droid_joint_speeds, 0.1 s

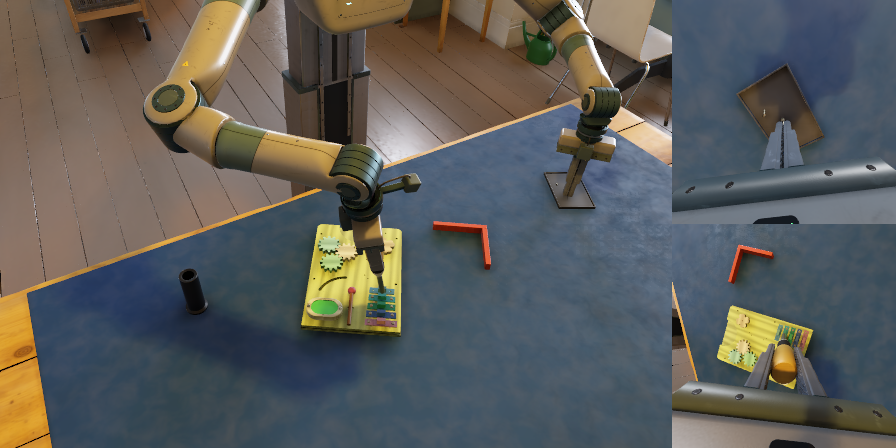R joints 59 46 -66 91 -95 87 -25, 606 -269 958, -11 25 -96, 89 -40 -21, 34. L joints 20 51 -39 96 54 -78 -20, 510 404 776, 5 -7 -100, 75 66 0, 2. Torso joints 847. Base. Camera 1206 -673 1736, -64 34 -69, 47 88 0

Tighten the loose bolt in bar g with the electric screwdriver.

[0.03, -0.08, -0.24, 0.52, -0.58, 0.22, 0.63, 1.00, 0.01, -0.01, 0.00, -0.01, 0.00, -0.01, 0.00, 1.00, 0.000, 0.000, 0.000, 0.00]
